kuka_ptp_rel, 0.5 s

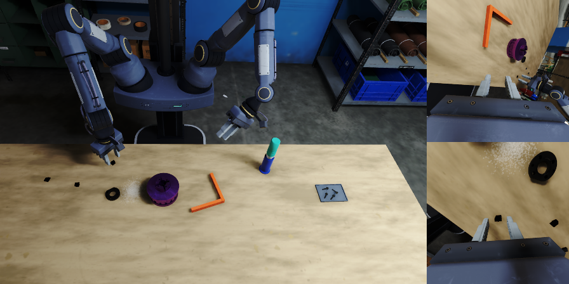R joints -3 42 -2 105 -31 38 -25, 458 -193 42, 0 0 -100, 78 -62 0, 40. L joints 27 20 1 113 38 47 -31, 436 240 159, 30 -64 -71, 30 -64 71, 32. Torso joints 480. Base. Camera 1146 89 987, -63 10 -77, 6 99 8

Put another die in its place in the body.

R: PTP_REL {A1 -0.06, A2 2.39, A3 -0.63, A4 -0.37, A5 -0.69, A6 -1.92, A7 0.62}
R: GRIP(27.8)
